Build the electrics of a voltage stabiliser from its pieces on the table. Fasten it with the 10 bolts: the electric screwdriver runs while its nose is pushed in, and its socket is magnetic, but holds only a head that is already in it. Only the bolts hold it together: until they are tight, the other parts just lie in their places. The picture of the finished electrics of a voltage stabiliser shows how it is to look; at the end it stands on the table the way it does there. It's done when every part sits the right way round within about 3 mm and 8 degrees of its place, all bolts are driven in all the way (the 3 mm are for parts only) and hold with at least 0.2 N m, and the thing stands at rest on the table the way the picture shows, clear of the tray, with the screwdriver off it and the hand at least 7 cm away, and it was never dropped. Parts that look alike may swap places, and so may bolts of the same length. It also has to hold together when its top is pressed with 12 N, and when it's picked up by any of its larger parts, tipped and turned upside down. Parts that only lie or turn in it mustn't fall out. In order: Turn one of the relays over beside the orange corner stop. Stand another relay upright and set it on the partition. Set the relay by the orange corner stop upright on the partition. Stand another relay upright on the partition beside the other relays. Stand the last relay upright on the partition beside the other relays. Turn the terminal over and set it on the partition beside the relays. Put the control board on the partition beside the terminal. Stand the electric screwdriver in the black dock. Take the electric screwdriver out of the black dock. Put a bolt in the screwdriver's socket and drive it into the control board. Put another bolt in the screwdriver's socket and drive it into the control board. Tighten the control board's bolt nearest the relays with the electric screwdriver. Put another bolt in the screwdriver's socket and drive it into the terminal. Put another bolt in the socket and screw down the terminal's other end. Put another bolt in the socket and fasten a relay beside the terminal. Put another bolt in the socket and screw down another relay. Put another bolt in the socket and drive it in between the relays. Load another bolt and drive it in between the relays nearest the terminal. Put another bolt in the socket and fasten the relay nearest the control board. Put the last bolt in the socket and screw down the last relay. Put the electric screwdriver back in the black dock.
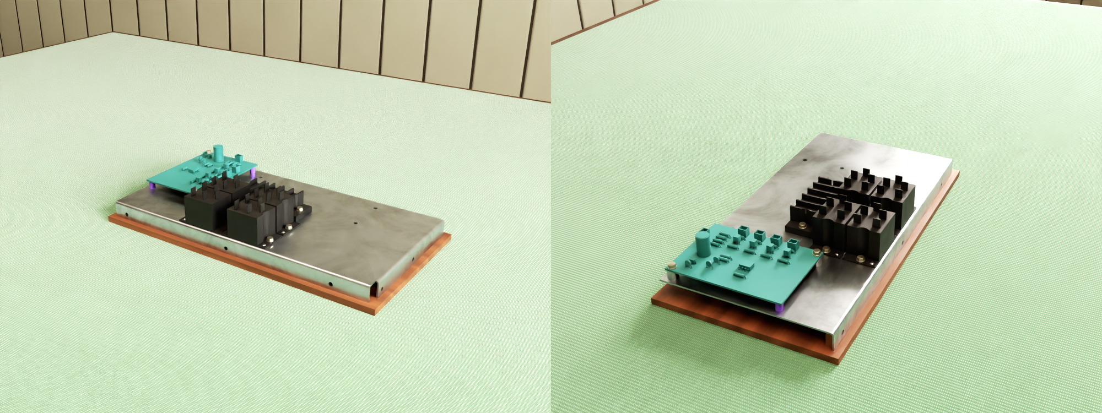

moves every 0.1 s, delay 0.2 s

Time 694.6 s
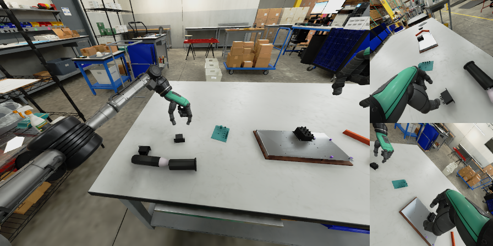C540 R596534315499600500486500599024t515520624i515574625m507544574r490540566l479540559e630527223 L498584356501595470400501500028t515483624i515423626m506457574r490460566l478460560e438550299 E506525

L494509499486494499500
L496512500489495499500
L497513500
L499511500
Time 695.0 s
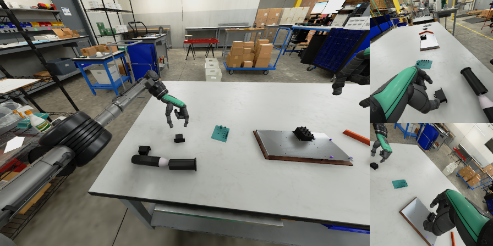C540 R596534315499600500486500599024t515520624i515574625m507544574r490540566l479540559e630527223 L495587355505587451400501491028t515483624i515423626m506457574r490460566l478460560e444548300 E506525

hold
hold
L500500500
hold
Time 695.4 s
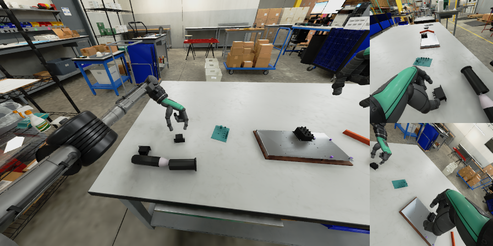C540 R596534315499600500486500599024t515520624i515574625m507544574r490540566l479540559e630527223 L494591355506586449401501490028t515483624i515423626m506457574r490460566l478460560e448548300 E506525

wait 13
L500502499t500498500i500501500
L501509496
L502517494
L502520493
L501518493
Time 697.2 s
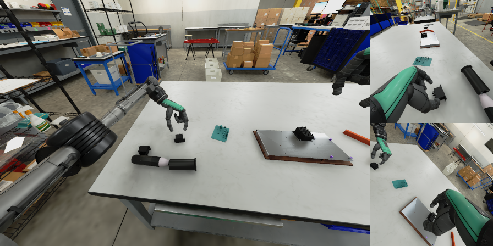C540 R596534315499600500486499599024t515520624i515574625m507544574r490540566l479540559e630527223 L494592355506586449400501490027t515482624i515424626m506457574r490460566l478460560e447550300 E506525

L501514494
L500509495
L500504497
L500501499
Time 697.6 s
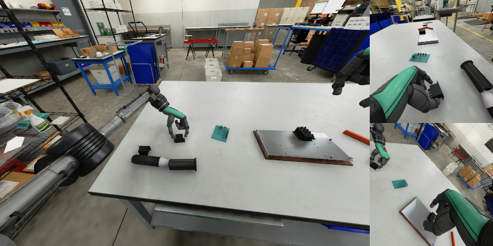C540 R596534315499600500486500599024t515520624i515574625m507544574r490540566l479540559e630527223 L495599352506586449401500490026t515481624i515424626m506457574r490460566l478460560e444556298 E506525

hold
Lt500497500i500505500
Lt500495500i500506500
Li500506500
Lt500496500i500506500
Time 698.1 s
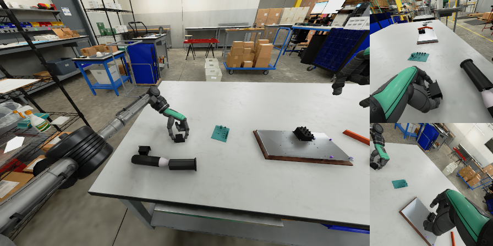C540 R596534315499600500486500599024t515520624i515574625m507544574r490540566l479540559e630527223 L495601351506586449401501490025t515481624i515425626m506457574r490460566l478460560e443557298 E506525

Lt500496500i500506500
Lt500496500i500506500
Lt500499500i500503500
Lt501493499i501508498m500500499r500500499l501500499
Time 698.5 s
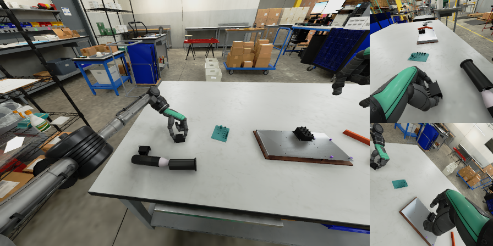C540 R596534315499600500486500599024t515520624i515574625m507544574r490540566l479540559e630527223 L495601351506586449401501490017t515476624i515432626m506457574r490460566l478460560e443557298 E506525

Lt501487496i502514495m500500497r500500497l501500497
Lt501482495i502518494
Lm500500497r500500497l500500497
Lm500500497r500500497l500500498
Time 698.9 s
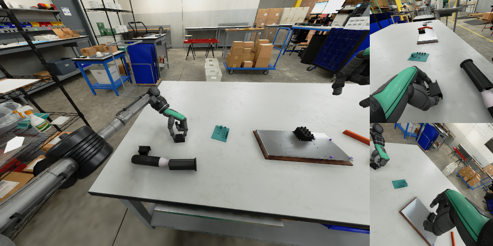C540 R596534315499600500486500599024t515520624i515574625m507544574r490540566l479540559e630527223 L495601351506586449401501490014t515475624i515435626m506457573r490460564l479460558e443557298 E506525

Li503517495m500500497l500500498
Lm500500497r500500497l500499498
Lm500500497l500499498
Lm500500497r500499497l500499498
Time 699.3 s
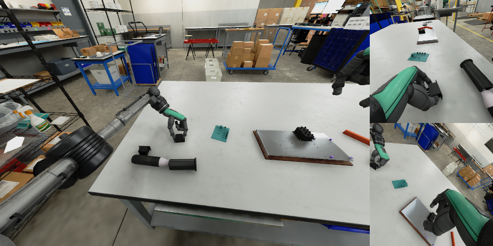C540 R596534315499600500486500599024t515520624i515574625m507544574r490540566l479540559e630527223 L495601351506586449401501490013t515474624i515435625m506456569r490460561l479460555e443557298 E506525

Lt502483495m500500497l500499498
Lm500500497l500499498
Lm500499498r499499499
hold
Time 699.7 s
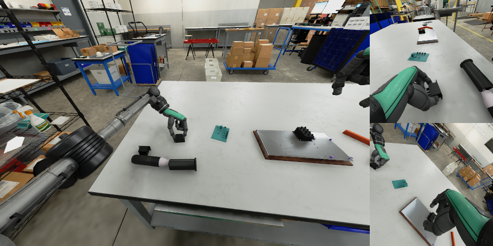C540 R596534315499600500486500599024t515520624i515574625m507544574r490540566l479540559e630527223 L495601351506586449401501490013t515474624i516435625m506456565r490459557l479459552e443557298 E506525

Lm500499499
Lr500499499
hold
Lr500499499
L500499500
L500491500
L499481500501500500500
L499470499504499500500e481494500
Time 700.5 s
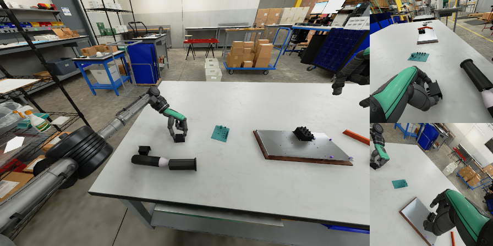C540 R596534315499600500486500599024t515520624i515574625m507544574r490540566l479540559e630527223 L495601351506586449401501490014t515474624i516435626m506455563r490457556l478458551e443557298 E506525

L500462499506499501500
L500455499508498501500
L500450499510498501500
L500446499511498501500
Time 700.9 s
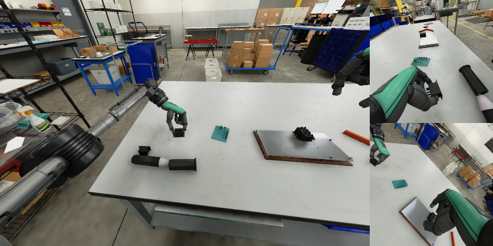C540 R596534315499600500486499599024t515520624i515574625m507544574r490540566l479540559e630527223 L495590352506588453401500489014t515474624i516435626m506455563r490457556l478458551e437555298 E506525

L501445498512498501500
L502446497512497502500e486480501
L502447497513497502500
L502447498513497502500
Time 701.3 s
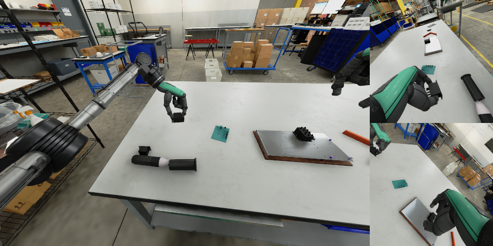C540 R596535315499600500486500599024t515520624i515574625m507544574r490540566l479540559e630527223 L495569352505595468401501486014t515474624i516435626m506455563r490457556l478458551e429549298 E506525

L503446498513497502500
L510451493513497502500
L521457487514497503500
L535472482515497503500e506484502
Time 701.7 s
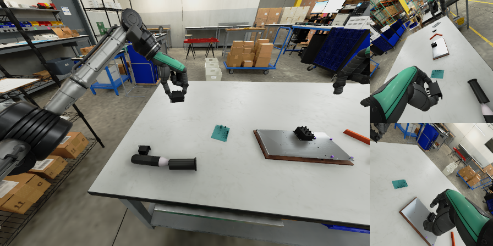C540 R596534314499600500486500599024t515520624i515574625m507544574r490540566l479540559e630527223 L496546351503599487402501482014t515474624i516435626m506455563r490457556l478458551e426539298 E506525

L545488479515497503500
L549498477514497503500
L550500477514497503500
L550500477515497504500
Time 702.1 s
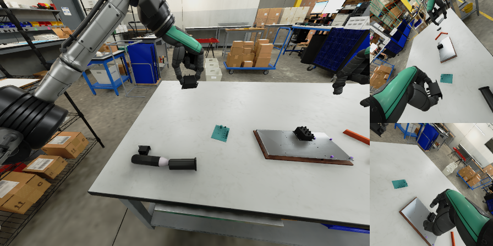C540 R596534314499600500486500599024t515520624i515574625m507544574r490540566l479540559e630527223 L509534345499600508403501478014t515474624i516435626m506455563r490457556l478458551e429533299 E506525

L550501477515497504500
L549501476515497504500
L549500475515497503500e533483500
L548504474515497504500
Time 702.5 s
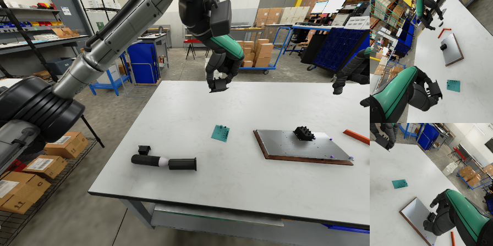C540 R596534314499600500486500599024t515520624i515574625m507544574r490540566l479540559e630527223 L530534336493596529404501473014t515473624i516435626m506455563r490457556l478458551e439529301 E506525

L547509475515497504500
L537525480514498504500
L523539488514498504500
L510550494513497504500
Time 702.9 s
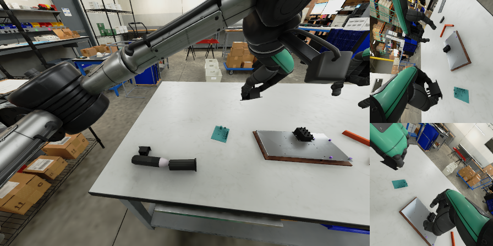C540 R596535315499600500486500599024t515520624i515574625m507544574r490540566l479540559e630527223 L550537327486587548405501469013t515473624i516435626m506455563r490457556l478458551e455524301 E506525

L503552496513497504500e506514501
L501553497512498505500
L501554497512498505500
L501554498511497504500
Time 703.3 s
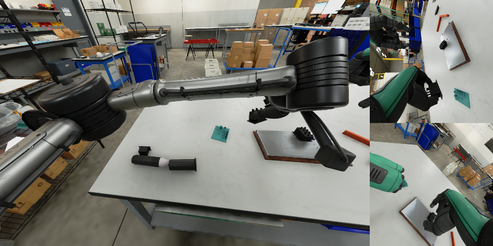C540 R596535315499600500486500599024t515520624i515574625m507544574r490540566l479540559e630527223 L556555323478575563406502466013t515473624i516435626m506455563r490457556l478458551e461528300 E506525

L500553498510498504500t502484496e512529497
L499549499509498504500e510539495
L499545499508498503500e507544492
L499538499506499502500t501484496e504540491
